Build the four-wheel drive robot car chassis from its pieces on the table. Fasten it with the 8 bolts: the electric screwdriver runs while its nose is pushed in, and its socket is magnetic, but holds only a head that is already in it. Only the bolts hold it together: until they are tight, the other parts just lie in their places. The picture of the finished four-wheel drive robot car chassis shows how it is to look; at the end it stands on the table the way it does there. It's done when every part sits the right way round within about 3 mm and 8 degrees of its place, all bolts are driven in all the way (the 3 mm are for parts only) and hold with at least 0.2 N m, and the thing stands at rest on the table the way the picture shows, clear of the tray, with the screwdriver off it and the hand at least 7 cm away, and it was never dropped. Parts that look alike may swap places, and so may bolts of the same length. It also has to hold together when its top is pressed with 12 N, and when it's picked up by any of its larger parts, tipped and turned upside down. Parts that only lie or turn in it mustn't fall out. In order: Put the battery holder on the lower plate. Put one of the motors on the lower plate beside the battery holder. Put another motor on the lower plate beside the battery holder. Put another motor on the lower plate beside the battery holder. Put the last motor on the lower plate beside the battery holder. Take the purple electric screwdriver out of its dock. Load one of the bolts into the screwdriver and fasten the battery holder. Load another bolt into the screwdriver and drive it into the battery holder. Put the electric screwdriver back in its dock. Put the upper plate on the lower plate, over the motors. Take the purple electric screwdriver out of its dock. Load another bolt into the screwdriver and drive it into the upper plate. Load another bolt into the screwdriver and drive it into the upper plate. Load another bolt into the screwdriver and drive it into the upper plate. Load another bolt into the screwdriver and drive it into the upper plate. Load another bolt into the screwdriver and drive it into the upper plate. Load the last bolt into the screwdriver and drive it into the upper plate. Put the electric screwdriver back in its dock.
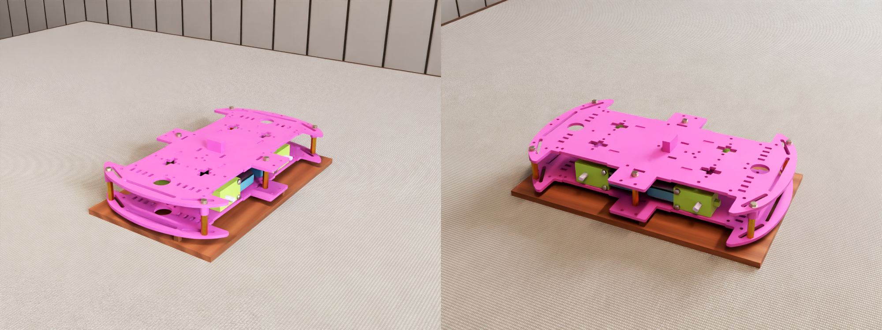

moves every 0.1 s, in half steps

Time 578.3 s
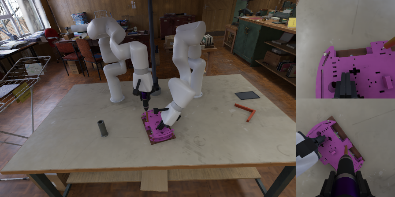C533 R485619432501600499407502537031e425540520 L503662417442581491484499599000e554549502

hold
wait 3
R500500500
R500506502
R498512504
R498512504
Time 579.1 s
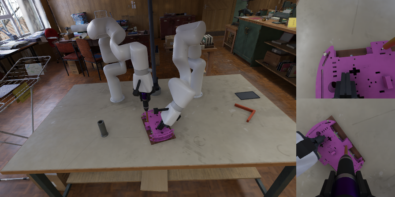C533 R484620433501600499407502537031e425540520 L503662417442581491484499599000e554549502

R498506504
R500502502
R500504502
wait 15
R498504500
hold
R498504498
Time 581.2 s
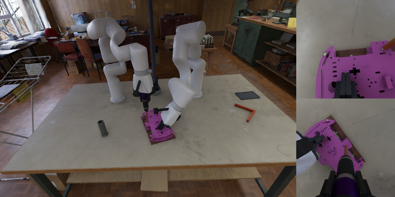C533 R484621433502600499407502537031e425540521 L503662417442581491484499599000e554549502

hold
R498504496
hold
hold
R500498500
